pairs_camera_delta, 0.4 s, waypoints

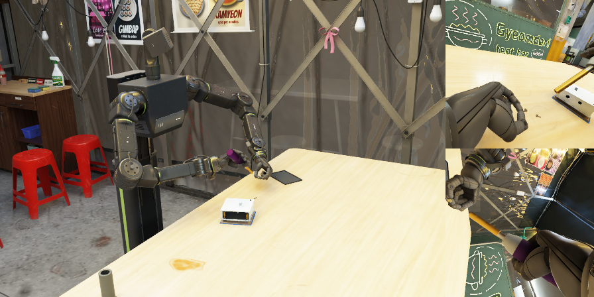R 101 63 1895, 90 35 -27, 43 -84 33, 0, tips 13 37 101, 18 41 104, 5 37 101, -10 40 102, -23 39 90. L 159 136 2067, -42 79 -44, -83 -14 54, 0, tips 15 -34 90, 16 -44 91, 6 -37 54, -8 -35 48, -18 -34 44. Base. Camera 837, -5 -95 -31

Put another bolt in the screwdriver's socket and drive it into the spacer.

R: position x=+15 y=+4 z=+26 rotation rx=-7.1 ry=-6.3 rz=-12.0 grip=+1 thumb thumb_x=+4 thumb_y=+25 thumb_z=-14 index index_x=-3 index_y=-24 index_z=-16 middle middle_x=-1 middle_y=-2 middle_z=-1 little little_x=+0 little_y=-2 little_z=-1 | L: position x=+0 y=+0 z=+1 thumb thumb_x=+0 thumb_y=-2 thumb_z=-2 index index_x=+1 index_y=+3 index_z=-2 middle middle_x=+0 middle_y=+0 middle_z=+0 ring ring_x=+0 ring_y=+1 ring_z=+0 little little_x=+1 little_y=+1 little_z=+1
